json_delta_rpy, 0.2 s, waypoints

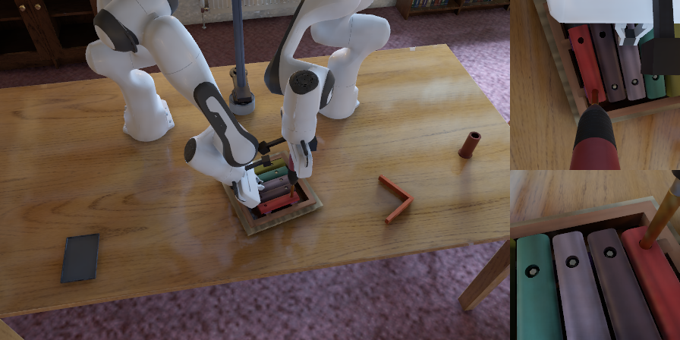R 433 -6 54, 0 71 -71, 100 0 0, 0. L 483 85 215, -1 0 -100, -100 0 1, 35. Camera 1261 -161 1137, -63 11 -77, 16 99 0

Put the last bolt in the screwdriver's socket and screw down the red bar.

{"right": {"position": {"x": -0.2, "y": 0.4, "z": -1.8}}, "left": {"position": {"x": -0.6, "y": 0.3, "z": -2.9}, "rotation": {"roll": 0.0, "pitch": -0.3, "yaw": 0.0}, "grip": 0.32}}
